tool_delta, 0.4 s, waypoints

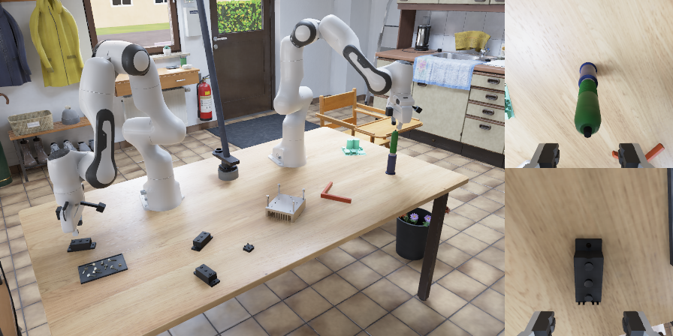R -646 755 1203, 0 100 -1, 19 -1 -98, 56. L 645 597 1756, 0 100 0, 7 0 -100, 49. Camera 845, -1 41 91, 100 3 0

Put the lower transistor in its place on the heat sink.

R500500526500499500500 L501500500499500501500
